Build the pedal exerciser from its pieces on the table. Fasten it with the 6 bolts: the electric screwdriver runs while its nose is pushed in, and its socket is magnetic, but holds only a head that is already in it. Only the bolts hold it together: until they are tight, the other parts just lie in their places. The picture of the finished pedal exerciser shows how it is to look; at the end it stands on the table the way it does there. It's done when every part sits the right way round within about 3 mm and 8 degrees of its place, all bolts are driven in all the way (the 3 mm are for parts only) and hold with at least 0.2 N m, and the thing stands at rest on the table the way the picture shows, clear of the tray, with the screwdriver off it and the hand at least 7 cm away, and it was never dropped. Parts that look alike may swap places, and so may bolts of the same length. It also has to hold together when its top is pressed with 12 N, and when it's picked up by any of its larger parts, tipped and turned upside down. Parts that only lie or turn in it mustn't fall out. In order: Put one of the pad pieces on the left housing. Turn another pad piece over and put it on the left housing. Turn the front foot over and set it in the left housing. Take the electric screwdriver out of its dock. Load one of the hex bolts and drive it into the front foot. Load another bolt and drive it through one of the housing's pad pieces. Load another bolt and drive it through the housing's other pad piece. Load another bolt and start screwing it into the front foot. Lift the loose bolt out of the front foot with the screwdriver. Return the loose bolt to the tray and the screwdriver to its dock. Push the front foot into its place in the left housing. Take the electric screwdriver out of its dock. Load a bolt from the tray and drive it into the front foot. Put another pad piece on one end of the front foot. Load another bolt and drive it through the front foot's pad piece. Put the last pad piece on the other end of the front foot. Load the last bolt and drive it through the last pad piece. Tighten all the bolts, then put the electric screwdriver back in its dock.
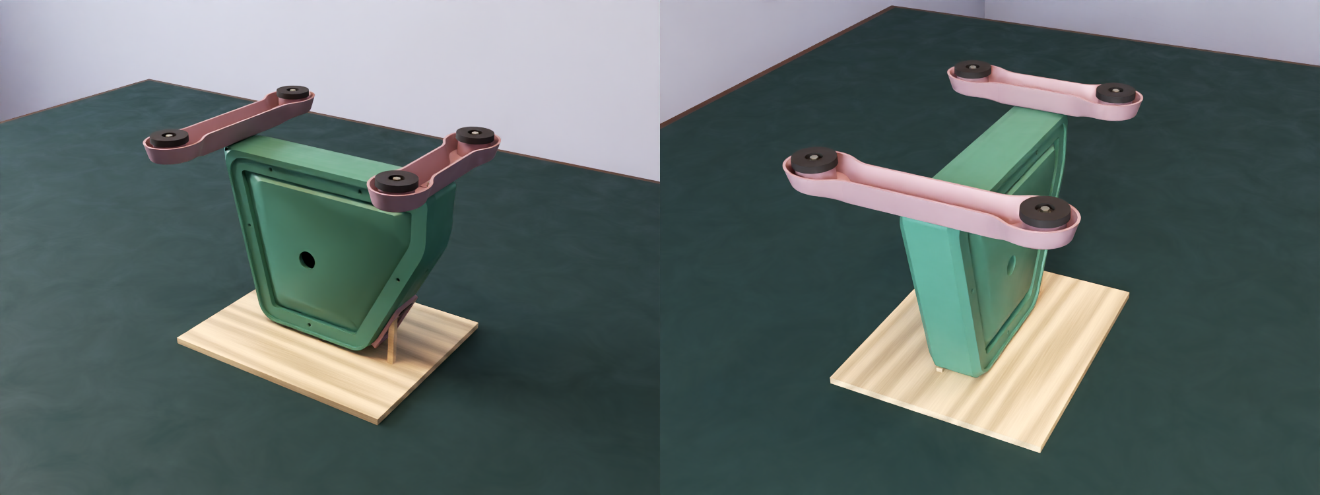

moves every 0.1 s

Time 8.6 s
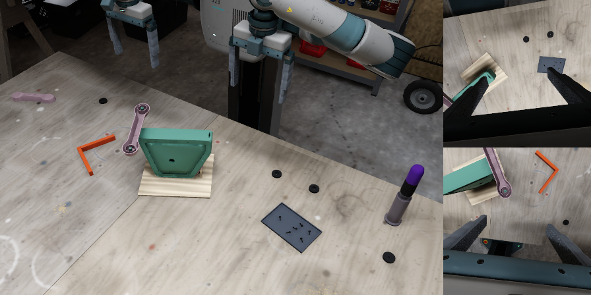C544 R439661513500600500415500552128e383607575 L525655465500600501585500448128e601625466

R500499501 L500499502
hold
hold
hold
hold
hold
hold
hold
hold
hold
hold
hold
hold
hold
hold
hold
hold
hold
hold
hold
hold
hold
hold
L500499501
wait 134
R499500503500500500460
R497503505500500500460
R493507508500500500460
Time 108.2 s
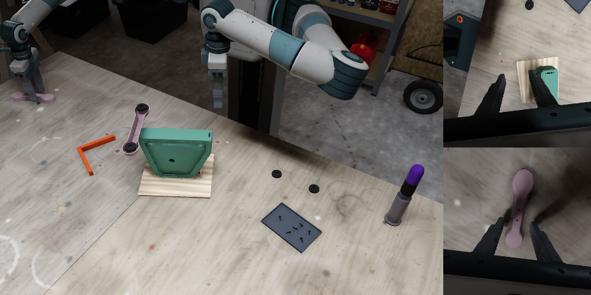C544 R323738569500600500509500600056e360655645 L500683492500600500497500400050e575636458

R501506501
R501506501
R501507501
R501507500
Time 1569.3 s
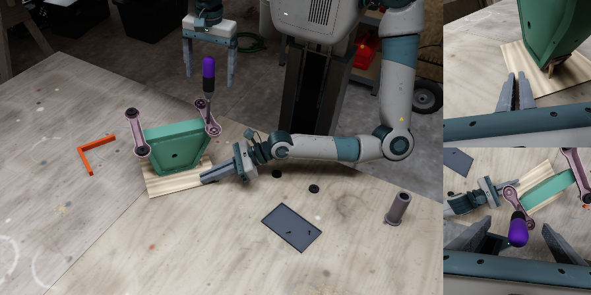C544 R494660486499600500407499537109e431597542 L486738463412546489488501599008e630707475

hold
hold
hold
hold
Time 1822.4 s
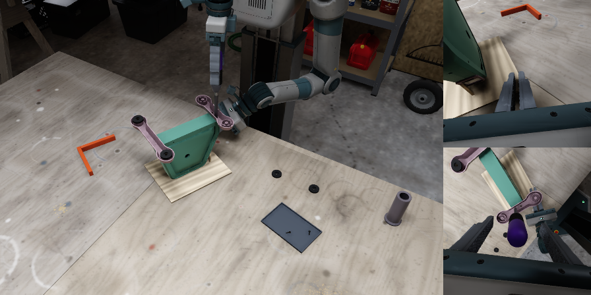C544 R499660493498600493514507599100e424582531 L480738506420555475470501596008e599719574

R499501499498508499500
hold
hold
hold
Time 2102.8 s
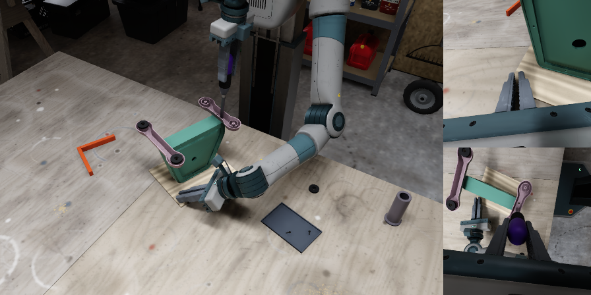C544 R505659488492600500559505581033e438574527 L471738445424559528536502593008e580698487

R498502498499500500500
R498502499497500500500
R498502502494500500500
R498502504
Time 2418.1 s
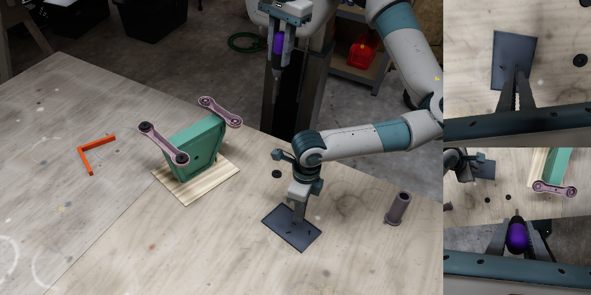C544 R539644484500600499430500571033e458582508 L557732422505600498547499588007e636654444

L500505502
L500506502
L501507502
L501507502
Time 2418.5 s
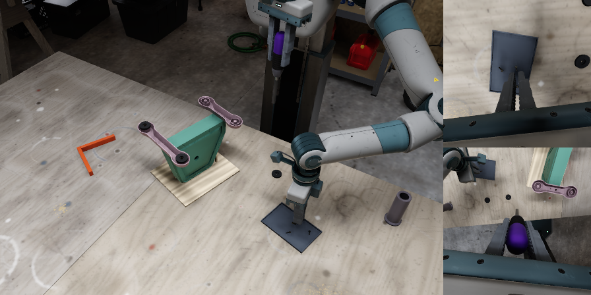C544 R539644484500600499430500571033e458582508 L557734422505600498547499588007e635655445

L501507501
L500506501
L500507501
L500507502500501500500
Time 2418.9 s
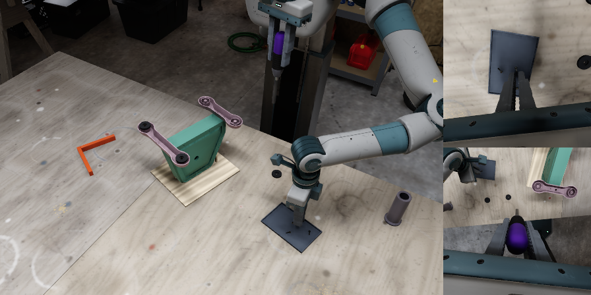C544 R539644484500600499430500571033e458582508 L557736422505600498547499588007e635656445

L501507501
L501507501
L501506501
L500506501
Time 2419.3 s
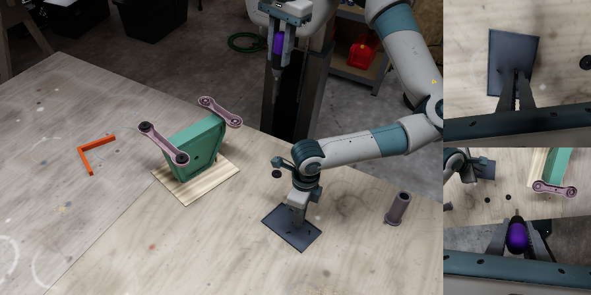C544 R539644484500600499430500571033e458582508 L558739422505600498547499588007e635657446

L500506500
L500505500
L499505501
L499504502
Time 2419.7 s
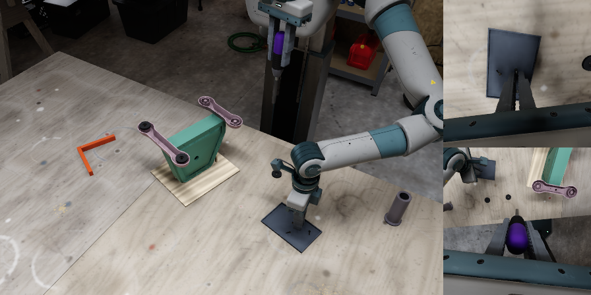C544 R539644484500600499430500571033e458582508 L558741422505600498547499588007e635658446

L500499501
hold
hold
hold
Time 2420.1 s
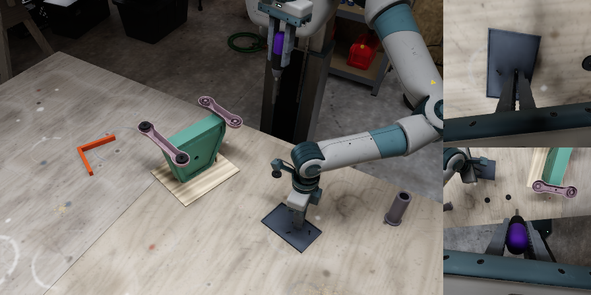C544 R539644484500600499430500571033e458582508 L558741422505600498547499588007e635658446

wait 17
L499498502
hold
L498498503
L498499503
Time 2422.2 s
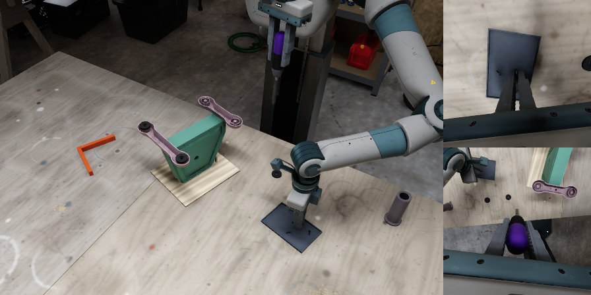C544 R539644484500600499430500571033e458582508 L557741422505600498547499588007e635658446

hold
hold
L499499502499500500493
hold
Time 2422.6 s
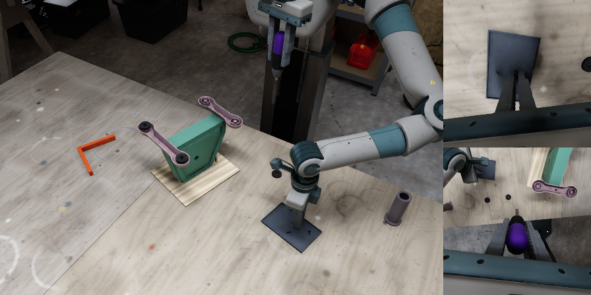C544 R539644484500600499430500571033e458582508 L557741422505600498547499588007e635658446

hold
L500499501500500500500
hold
hold
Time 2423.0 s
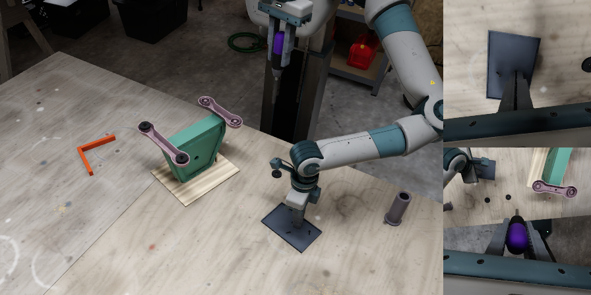C544 R539644484500600499430500571033e458582508 L557741422505600498547500588002e635658446

hold
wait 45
R498498500500499500500 L500498502
R495497498500498500500 L499495502
R490495494500495500500 L499491502
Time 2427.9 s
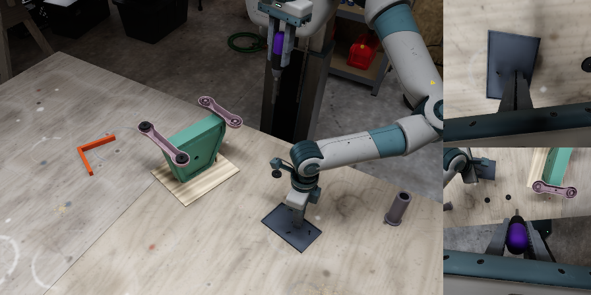C544 R539644484500600500429500571033e458582508 L557741422505600498547500588002e635658446

R485492490500493500500 L498486502500500501500
R478489484500490500500 L495480504502501502500
R472487480500487500500 L491473507505501505500
R469485476499485500500 L482466513509503509500
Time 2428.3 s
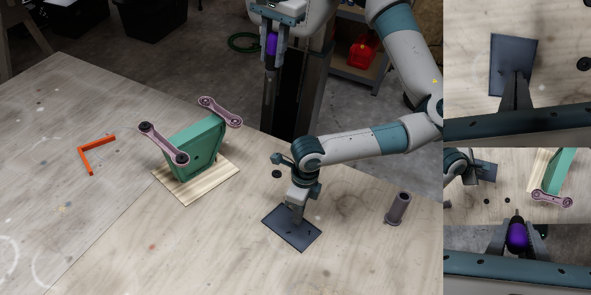C544 R534642480500600500424500565033e455583510 L556737423503600499548500588002e635656445

R468485474499484500500 L473460518513504514500
R468485474499484500500 L463455524518505519500
R468485474500484500500 L457451529522506524500
R468485475500484500500e492497506 L453447533524507527500
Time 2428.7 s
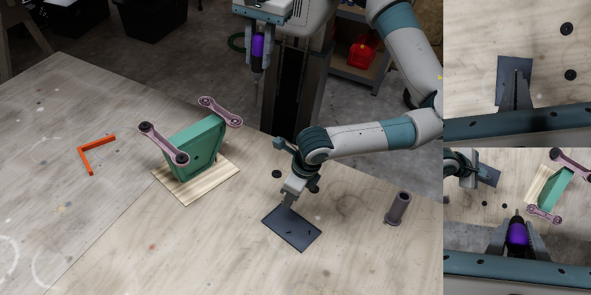C544 R523637470500600500413501549033e450584512 L546723429486598516553494585002e637654444

R469484475500483501500e494487508 L452444536524507529500
R468484475499483501500e495485508 L450442536524506531500
R469484475499484500500 L449441535524506532500
R471487476499485500500 L449441534524506532500
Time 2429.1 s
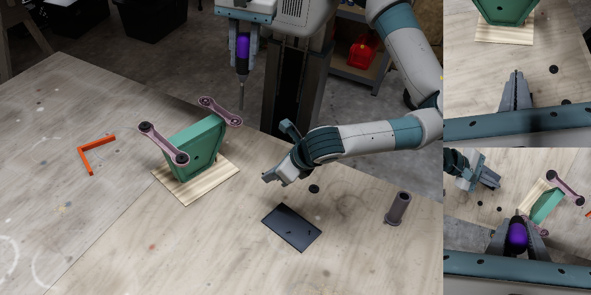C544 R515633463500600500406500535033e448581514 L533708438462584538560491579002e637655445

R473491478499487500500 L449440534524505532500
R478496483499489500500 L450439533523504532500
R483499488500492501500 L452440533522504531500
R490500494 L458445529519503529500
